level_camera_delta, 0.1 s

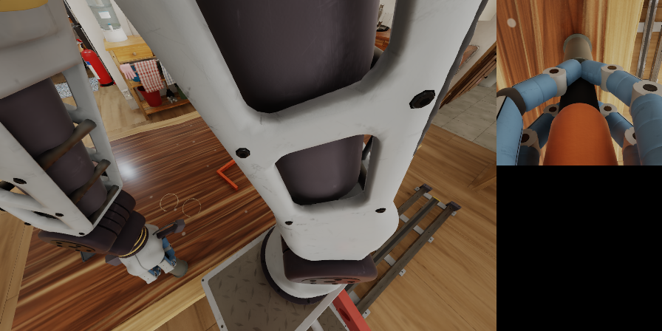R -216 476 87, 0 100 -3, 52 -2 -85, 0, tips 20 -4 145, 18 7 146, -18 6 145, -18 -6 147. Base. Head -34 50. Camera 1376, 0 77 64, 100 0 0

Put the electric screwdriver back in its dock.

R500499500500500500530t499478502i500521501m500522501r500477500 B500500500
